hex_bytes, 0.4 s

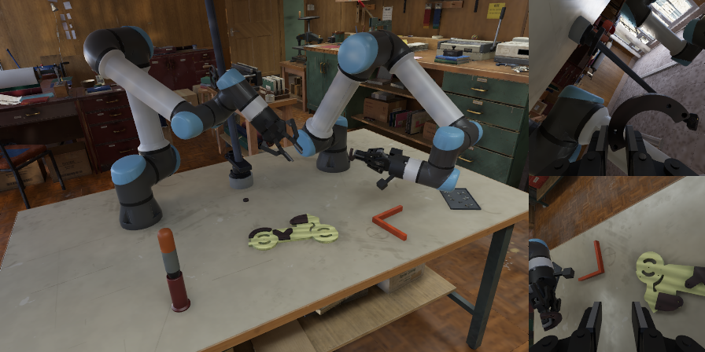R 56 410 1007, 61 76 -20, -79 58 -22, 30. L 300 496 1133, -83 -12 54, -23 -82 -52, 16. Camera 1445, -3 44 90, 100 7 0

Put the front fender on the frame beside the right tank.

7756C48DDAE7A485BBA6CAF1AF795B4D07426F8FFF
